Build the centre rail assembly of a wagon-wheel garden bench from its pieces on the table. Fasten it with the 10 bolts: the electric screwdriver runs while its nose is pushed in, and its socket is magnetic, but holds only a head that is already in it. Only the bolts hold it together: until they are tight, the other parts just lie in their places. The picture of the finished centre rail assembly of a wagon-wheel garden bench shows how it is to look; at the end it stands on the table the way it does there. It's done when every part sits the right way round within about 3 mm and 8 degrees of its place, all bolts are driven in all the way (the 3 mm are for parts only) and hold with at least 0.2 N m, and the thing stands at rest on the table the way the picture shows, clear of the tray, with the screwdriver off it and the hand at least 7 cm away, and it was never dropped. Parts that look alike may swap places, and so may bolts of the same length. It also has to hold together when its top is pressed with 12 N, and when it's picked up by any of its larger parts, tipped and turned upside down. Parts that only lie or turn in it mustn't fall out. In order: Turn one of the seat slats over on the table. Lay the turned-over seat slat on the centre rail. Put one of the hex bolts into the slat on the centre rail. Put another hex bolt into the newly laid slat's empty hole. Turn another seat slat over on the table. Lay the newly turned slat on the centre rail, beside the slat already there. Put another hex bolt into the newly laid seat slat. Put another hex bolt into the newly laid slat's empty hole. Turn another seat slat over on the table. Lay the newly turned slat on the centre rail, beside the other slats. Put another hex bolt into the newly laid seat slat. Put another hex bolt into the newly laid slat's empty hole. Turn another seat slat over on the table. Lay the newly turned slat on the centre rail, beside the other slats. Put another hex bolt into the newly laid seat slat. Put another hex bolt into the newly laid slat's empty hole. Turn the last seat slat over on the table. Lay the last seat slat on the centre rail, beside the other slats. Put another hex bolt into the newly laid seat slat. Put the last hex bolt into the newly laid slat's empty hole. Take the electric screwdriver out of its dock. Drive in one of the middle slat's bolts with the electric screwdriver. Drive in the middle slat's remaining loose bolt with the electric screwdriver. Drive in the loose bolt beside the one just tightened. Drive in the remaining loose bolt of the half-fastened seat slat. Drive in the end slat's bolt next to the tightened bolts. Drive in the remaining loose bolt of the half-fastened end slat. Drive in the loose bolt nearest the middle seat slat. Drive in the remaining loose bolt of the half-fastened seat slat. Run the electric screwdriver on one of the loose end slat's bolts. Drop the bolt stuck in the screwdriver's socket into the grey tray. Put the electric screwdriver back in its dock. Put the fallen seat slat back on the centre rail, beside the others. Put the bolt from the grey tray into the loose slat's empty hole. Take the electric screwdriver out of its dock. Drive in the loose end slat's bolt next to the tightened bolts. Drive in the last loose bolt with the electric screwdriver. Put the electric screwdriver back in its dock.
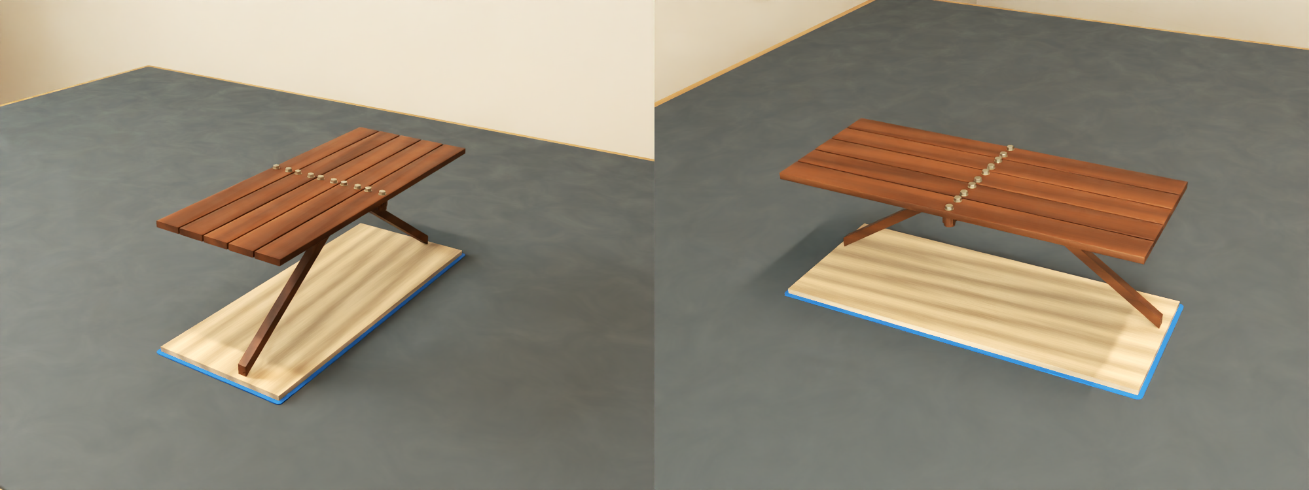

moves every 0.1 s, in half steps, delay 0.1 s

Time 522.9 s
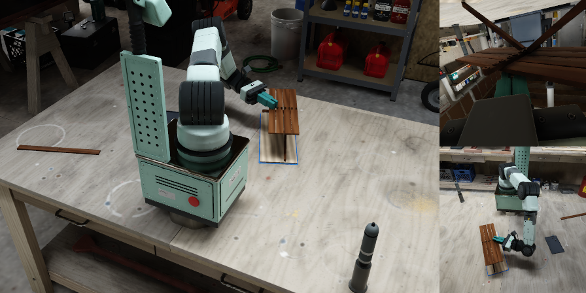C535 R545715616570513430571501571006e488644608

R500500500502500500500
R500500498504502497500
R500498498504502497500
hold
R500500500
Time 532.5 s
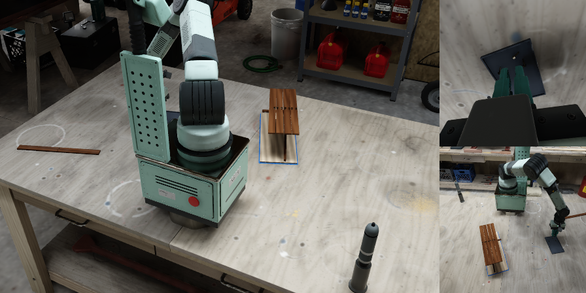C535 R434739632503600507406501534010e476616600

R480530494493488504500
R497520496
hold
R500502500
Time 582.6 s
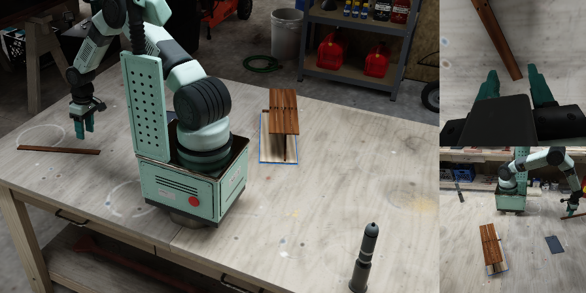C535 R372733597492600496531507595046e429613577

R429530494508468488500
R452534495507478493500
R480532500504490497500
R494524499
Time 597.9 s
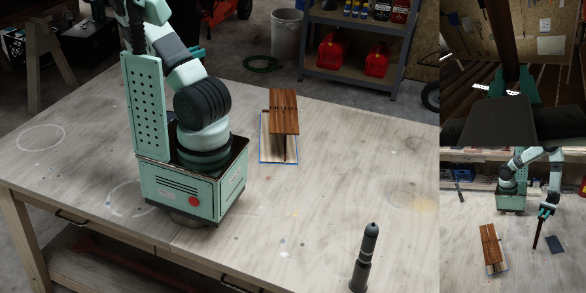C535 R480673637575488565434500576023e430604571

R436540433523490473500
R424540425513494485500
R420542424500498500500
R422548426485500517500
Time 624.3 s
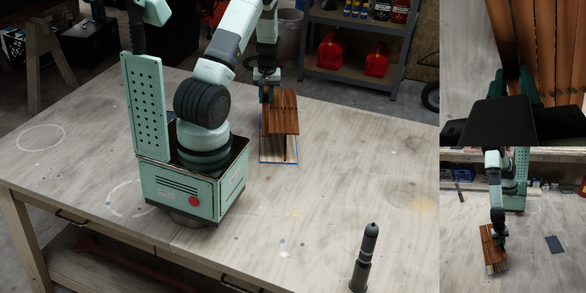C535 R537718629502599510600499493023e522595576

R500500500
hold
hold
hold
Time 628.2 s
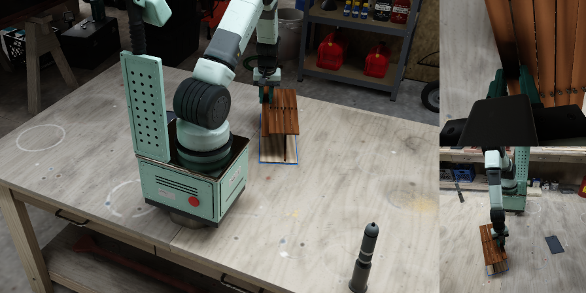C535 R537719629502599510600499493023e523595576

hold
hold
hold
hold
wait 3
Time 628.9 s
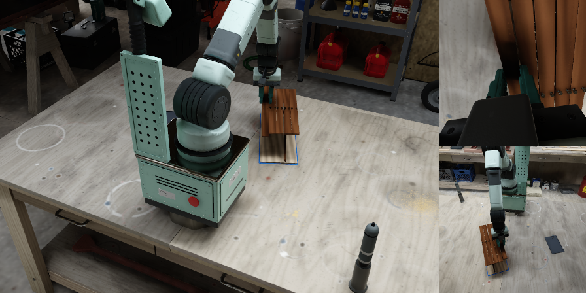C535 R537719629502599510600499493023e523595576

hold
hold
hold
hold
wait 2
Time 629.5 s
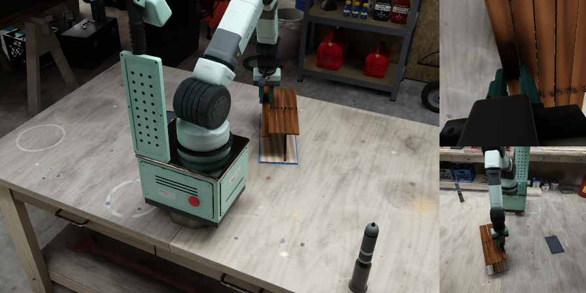C535 R537719629502599510600499493023e523595576

hold
hold
hold
hold
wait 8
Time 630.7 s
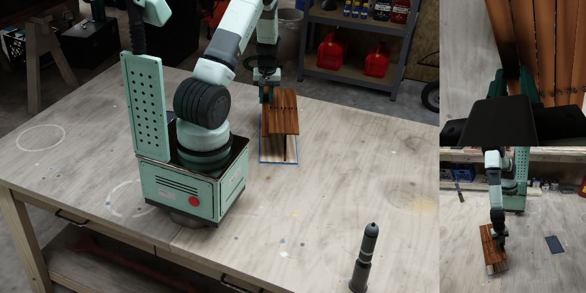C535 R537719629502599510600499493023e523595576

hold
hold
hold
hold
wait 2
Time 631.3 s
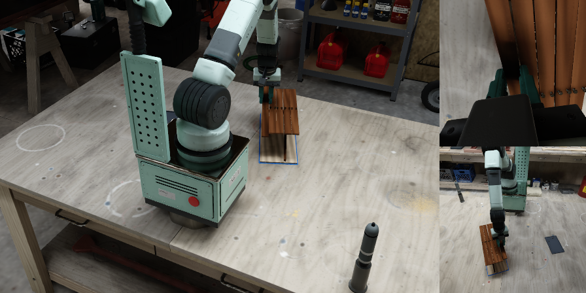C535 R537719629502599510600499493023e523595576

hold
hold
hold
hold
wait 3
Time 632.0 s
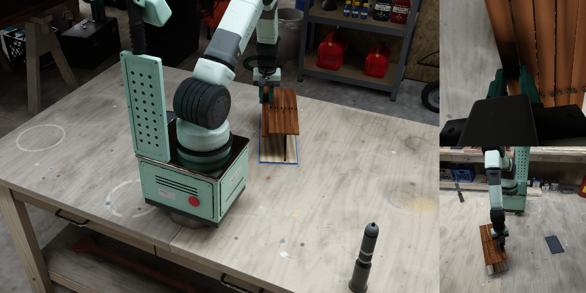C535 R537719629502599510600499493023e523595576

hold
hold
hold
hold
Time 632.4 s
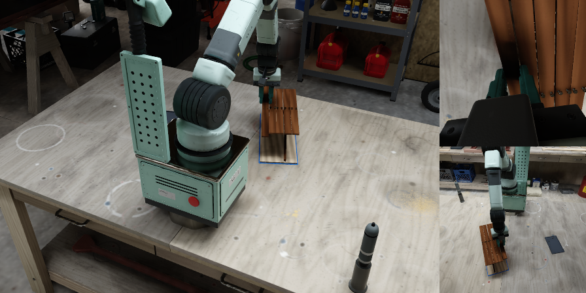C535 R537719629502599510600499493023e523595576

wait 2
R500500500500500500515
R500500500500500500508
hold
R500494500
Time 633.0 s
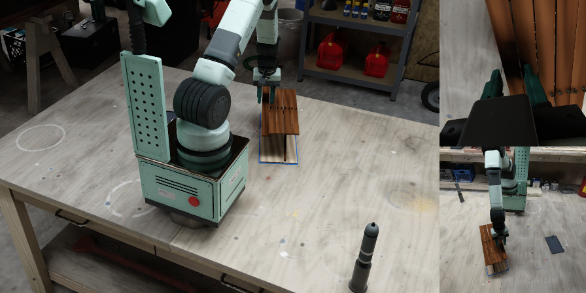C535 R537719629502599510600499493038e523595576

R498486500
R488478502500494500500
R474472501502486500500
R447478502506472499500
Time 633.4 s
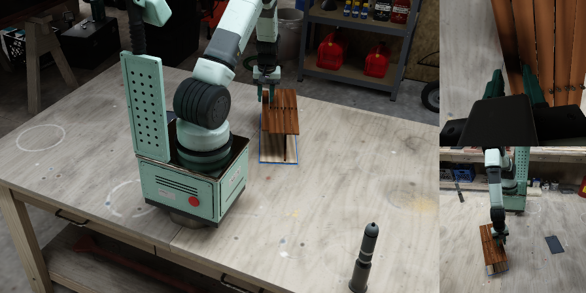C535 R537716629501599510600499494031e522593575

R419494504510456500500
R399512504513446502500
R393524505513444502500
R387530506509444502500
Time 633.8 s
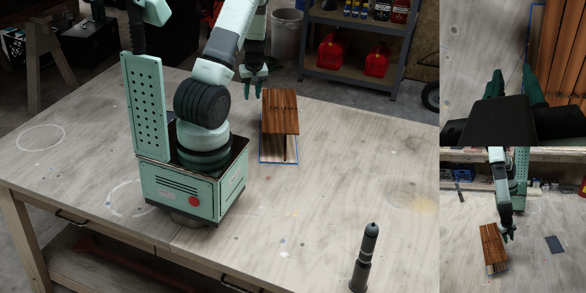C535 R522714629498599516598499522031e518590573

R387530506504444501500
R387528504500446502500
R386526502498448500479
R387524498495450497500
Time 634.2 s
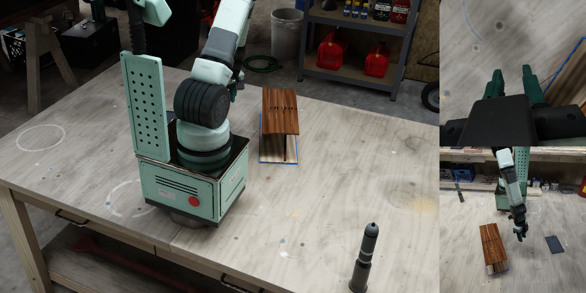C535 R498720630490598518581498558031e513593579

R391522493495450493500
R395524492494452491500
R395524494494450491500
R400524497494450491500
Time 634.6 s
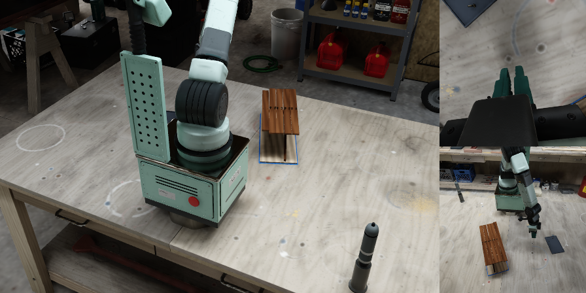C535 R473726629489599509552498585010e497598588

R394528499494446489500
R394530501496446489500
R395530505498442490500
R399530506498442490500
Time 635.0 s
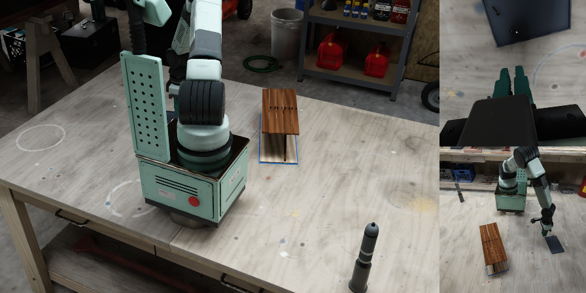C535 R454731629494600502520499598010e485604593

R399530506500440490500
R415532505500450492500
R433538503501460494500
R462536501501476496500
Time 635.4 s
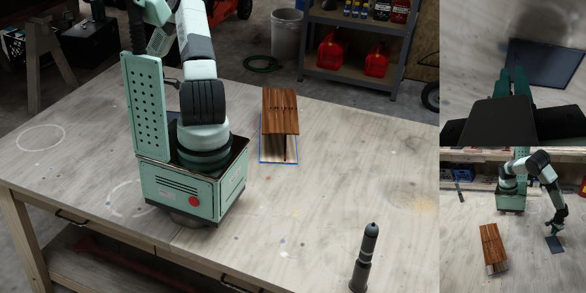C535 R434738630501600500479500598010e471614598

R484528499
R496518499
hold
R500502500
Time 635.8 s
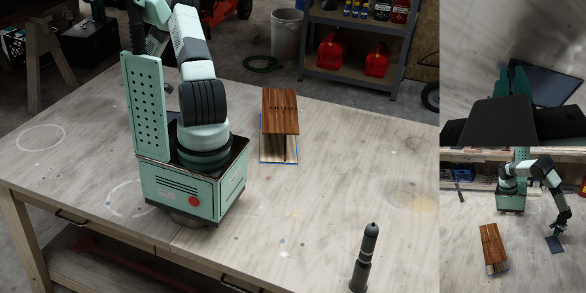C535 R428744630503600501469500595010e466619600

hold
hold
hold
hold
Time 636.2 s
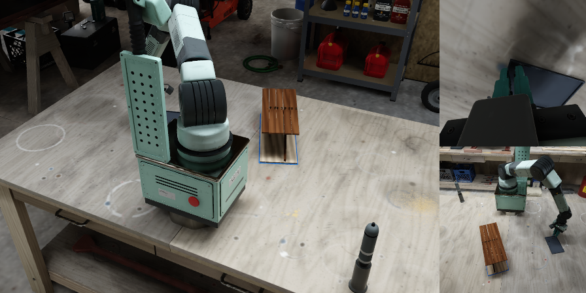C535 R428744630502600501469500595010e466620600

hold
hold
hold
hold
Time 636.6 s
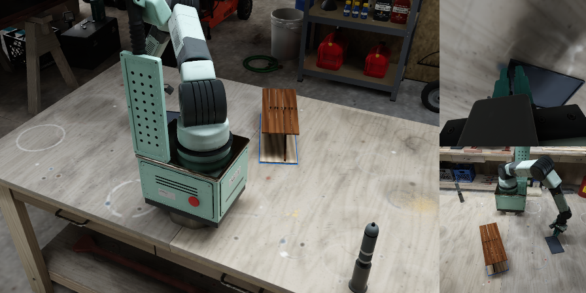C535 R428744630502600501469500595010e466620600

hold
hold
hold
hold
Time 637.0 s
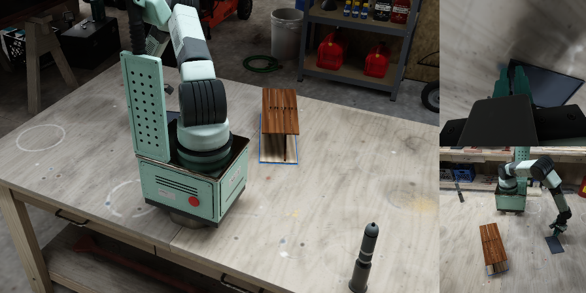C535 R428744630502600501469500595010e466620600

hold
hold
hold
hold
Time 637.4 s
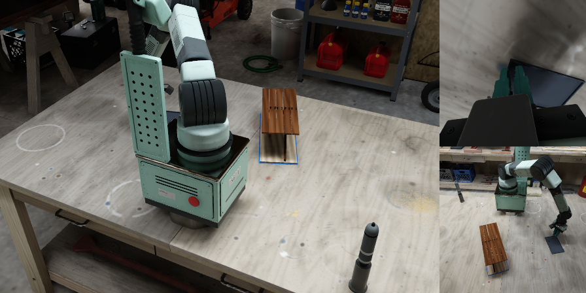C535 R428744630502600501469500595010e466620600

hold
hold
hold
hold
hold
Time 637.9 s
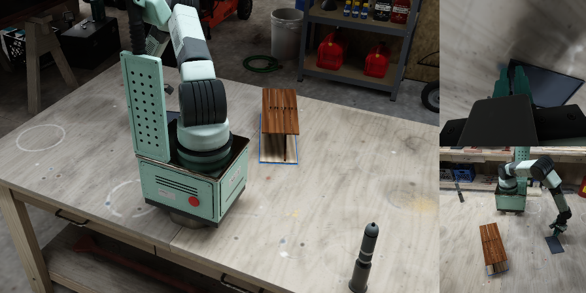C535 R428744630502600501469500595010e466620600

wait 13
R504502501
R509502502
R511502502500502500500
R511502502
R511502502500502500500
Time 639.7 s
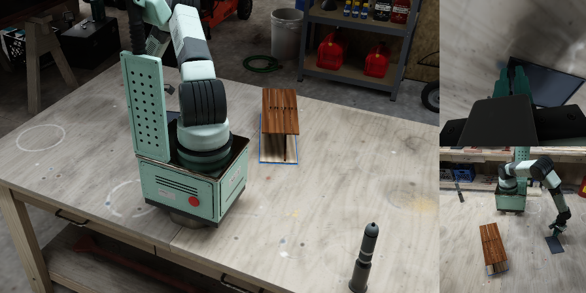C535 R430744630502600501469500595010e466620600

R511502504500502500500
R509502504500502500500
R509502504500502500500
R511502504
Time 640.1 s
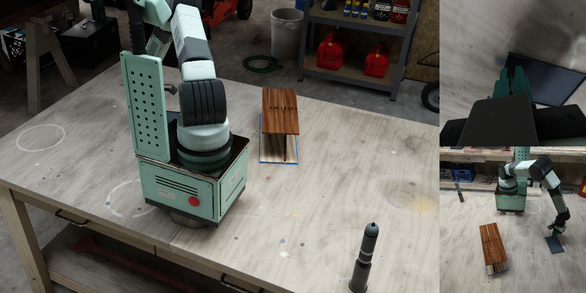C535 R432745631502600501471500596010e468620600

R511502504500502500500
R511504504
R511504504500502500500
R511504504
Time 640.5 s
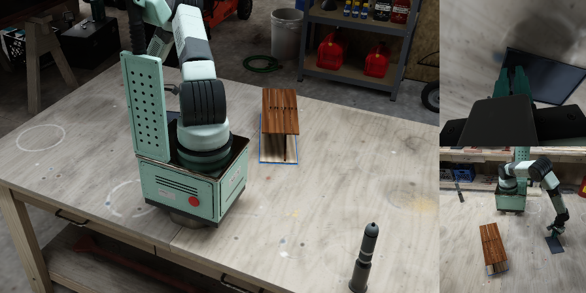C535 R434745631502600501472500596010e469620601

R509504502500502500500
R509504502
R509506502
R507510503
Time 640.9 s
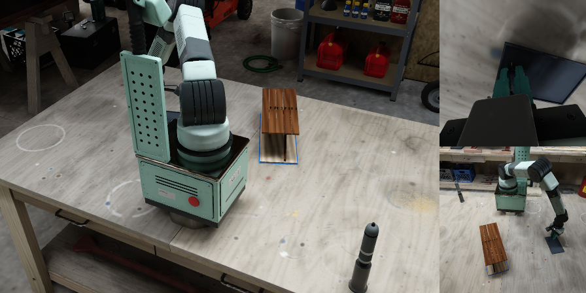C535 R436746632502600501473500596010e470621601

R504510501500502500500
R502510500
R500510500
hold
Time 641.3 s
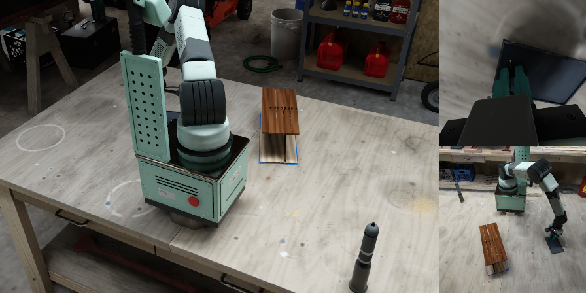C535 R437748632502600501474500597010e470622602

R500504500
R500504498
R500506498
R500500500
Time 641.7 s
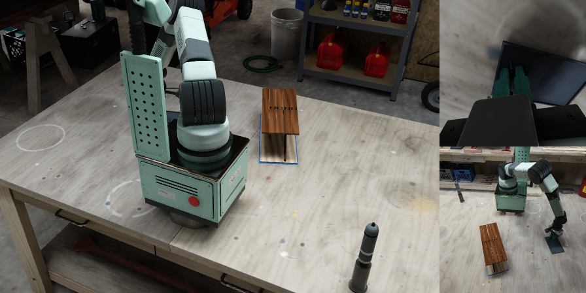C535 R437749632502600501474500597010e470623602

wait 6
R500500500500500500490
R500500498
hold
hold
hold
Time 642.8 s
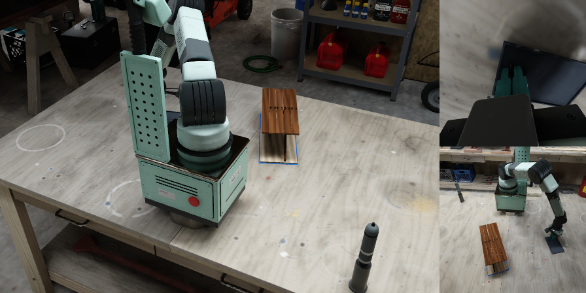C535 R437749632503600501474500597006e470623602

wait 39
R500498500
R500492500
R502484500
R510468500499502496500
R524454499498508490500
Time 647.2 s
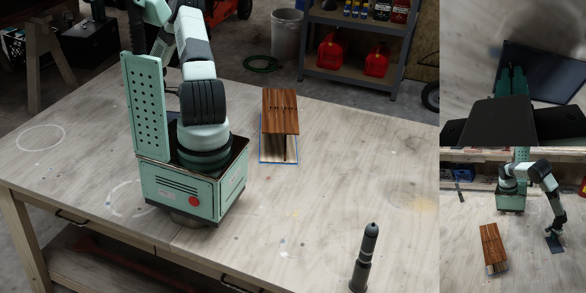C535 R437747632503600501474500597006e471620601

R553448502496516480500
R584448504492522469500
R605454504489528464500
R613458502488530460500
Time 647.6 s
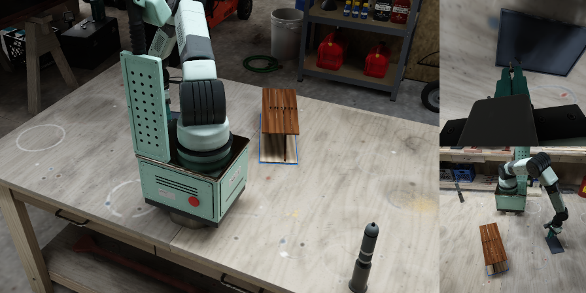C535 R450736633518598496486507599006e472613598

R619458503489530457500
R612460500488530458500
R610462499488530458500
R607464497488528458500
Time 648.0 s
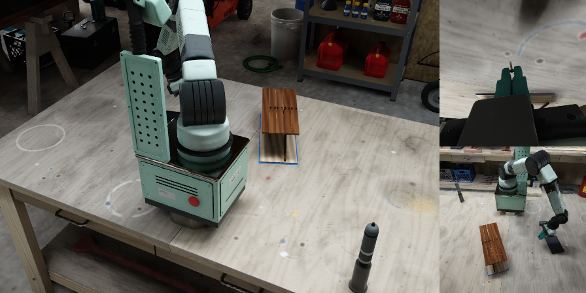C535 R474728633543588481512515598006e472614598

R611460496487528456500
R609458495488528458500
R610456490486528458500
R610454488485528456500
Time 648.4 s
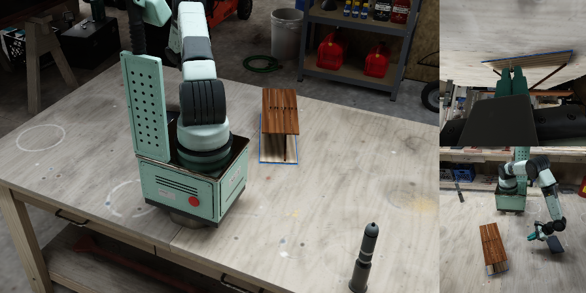C535 R497719632562569463536516592006e474619601

R610454488483526456500
R608456489483524456500
R608456491483522456500
R603458494483522456500
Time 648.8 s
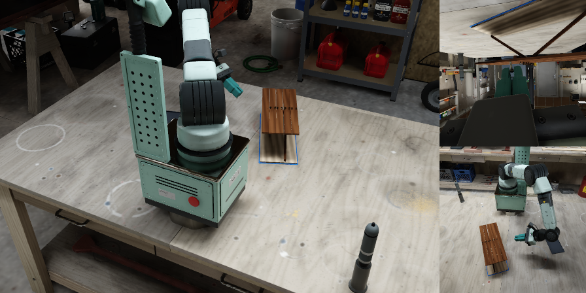C535 R517711630570547446555512583006e477626604

R594468492484520458500
R582482490486516462500
R555512491491510475500
R530536496493506487500
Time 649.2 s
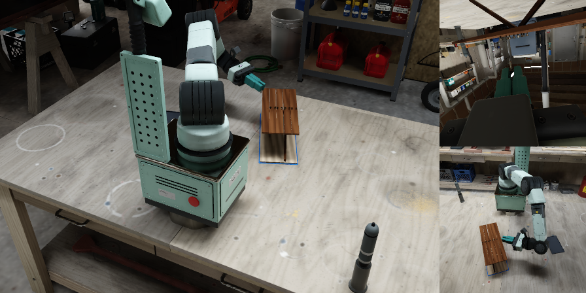C535 R536704628571519432569502573006e483639608

R512538498
R504528499
R500512500
R500506500
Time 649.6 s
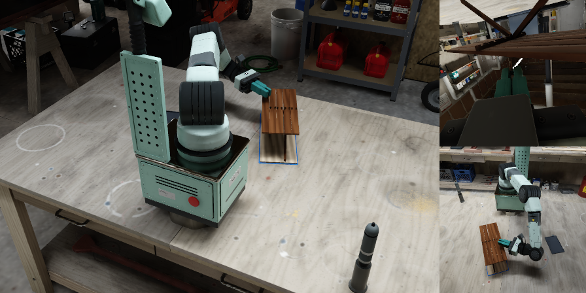C535 R540710628570513430571500571006e486649609

hold
hold
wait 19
R499500496
R498502490
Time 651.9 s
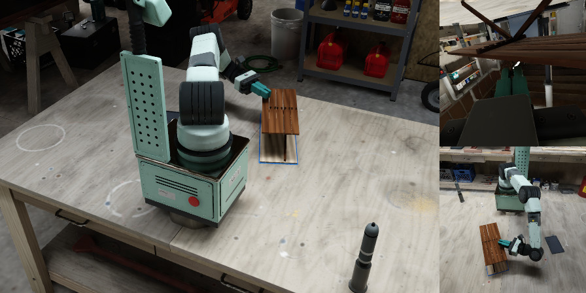C535 R540711628570513430571500571006e486650609

R498504480
R500504467
R500504461
R498502460
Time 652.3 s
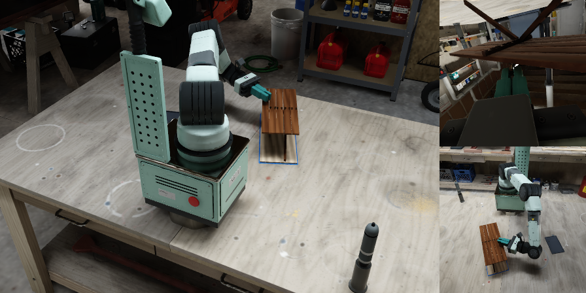C535 R540712622570513430571500571006e484645608

R495502466
R495502476
R497502486
hold
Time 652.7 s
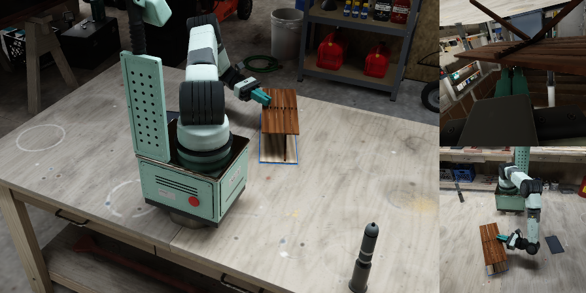C535 R539712616570513430571500571006e484642608

R500500500
hold
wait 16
R500500498502500498500
hold
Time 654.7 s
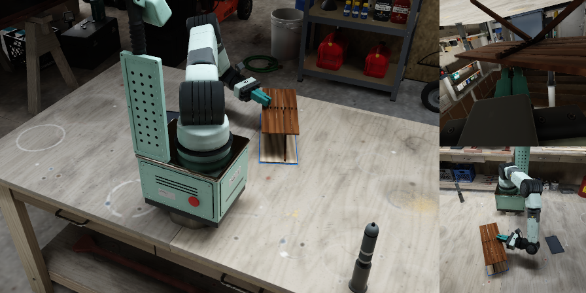C535 R539712616570513430571500571006e484641608

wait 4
R500502500
R500504500
R500504500
R500504500
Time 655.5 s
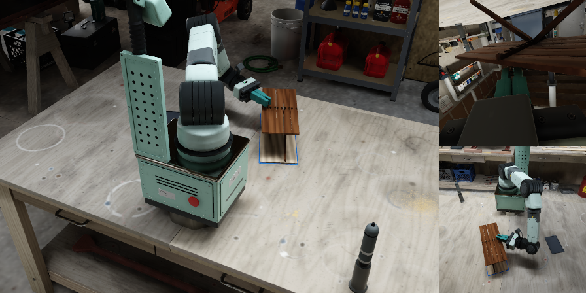C535 R539713616570513430571499571006e483642608

R500504500
R500504500
hold
R500502500
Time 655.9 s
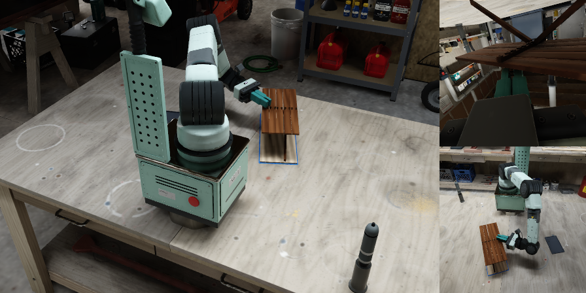C535 R539713616570513430571499571006e483642608

R500502500
R500504500
hold
hold
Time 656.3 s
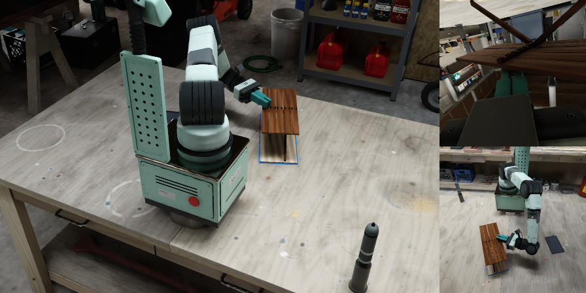C535 R539714616570513430571499571006e483643608

hold
R500502500
R500502500498500502500
hold
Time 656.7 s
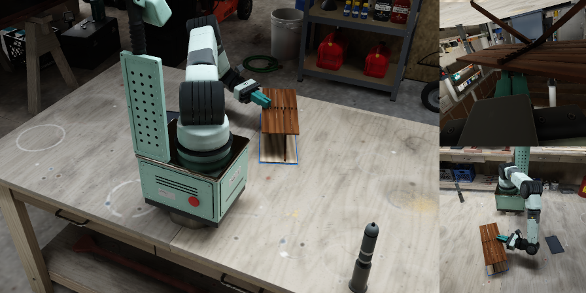C535 R539714616570513430571499571006e483643608

hold
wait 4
R500502500
hold
R500502500
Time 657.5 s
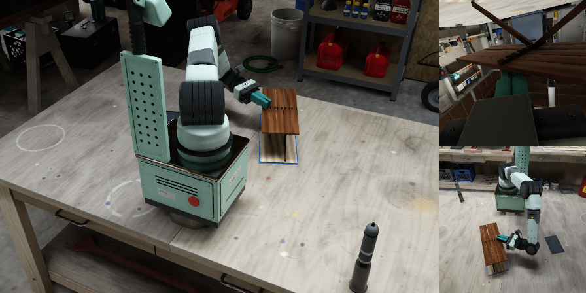C535 R539715616570513430571501571006e484643608

R500502500
hold
R500502498
R500504498
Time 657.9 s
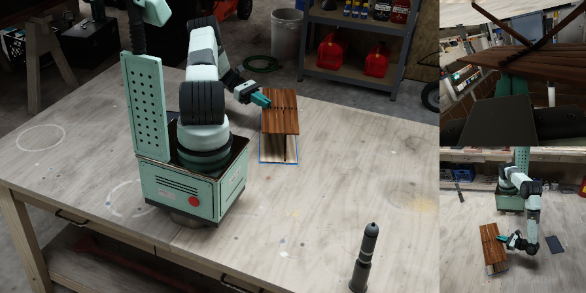C535 R539715616570513430571501571006e484643608

R500504500
R502504502
R500500500
hold
